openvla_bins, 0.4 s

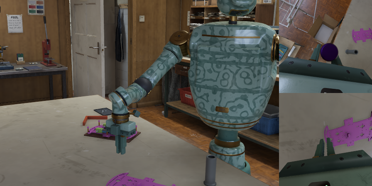R -72 224 1330, 0 97 23, 85 12 -52, 10. L 475 96 1062, -42 89 -17, -67 -18 72, 31. Base. Camera 626, 1 -97 -23

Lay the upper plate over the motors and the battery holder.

128 128 128 128 128 128 23 128 128 128 128 128 128 50 143 174 145
